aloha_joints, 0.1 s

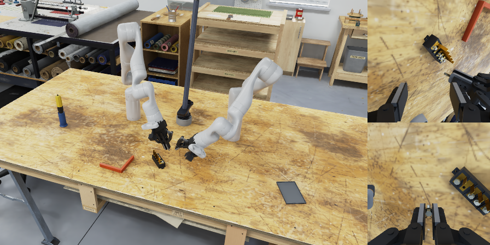R joints 29 35 -7 98 -24 38 -20, 451 48 136, 0 38 -93, -7 -92 -38, 8. L joints -26 50 -41 95 -15 57 -3, 476 147 143, -24 -65 -72, 20 -76 62, 54. Camera 1671 512 1078, -81 -25 -53, -31 95 3
[-0.460, 0.869, -0.714, 1.658, -0.257, 0.987, -0.054, 0.63, 0.511, 0.608, -0.116, 1.702, -0.419, 0.658, -0.354, 0.09]

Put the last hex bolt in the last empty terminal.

[-0.473, 0.954, -0.775, 1.580, -0.165, 1.052, 0.170, 0.63, 0.507, 0.618, -0.150, 1.679, -0.302, 0.677, -0.172, 0.00]
